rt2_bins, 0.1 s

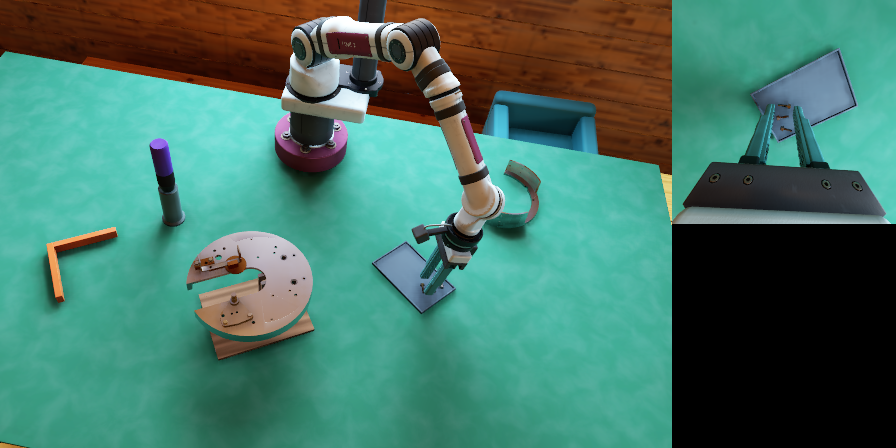R 345 305 32, 6 -19 -98, -95 -30 0, 27. Camera 1067 175 1042, -63 -6 -77, -18 98 7

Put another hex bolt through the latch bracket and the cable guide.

0 128 127 125 128 128 128 169
